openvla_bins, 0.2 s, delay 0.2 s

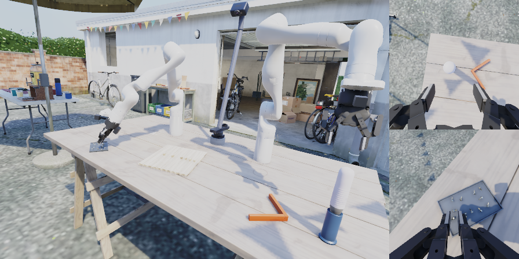R -521 55 1156, -60 76 24, 5 -27 96, 14. L 430 35 588, -22 98 -3, -87 -18 46, 71. Camera 466, 6 -96 -27

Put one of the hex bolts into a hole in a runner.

127 132 125 131 127 156 41 128 128 128 128 128 128 211
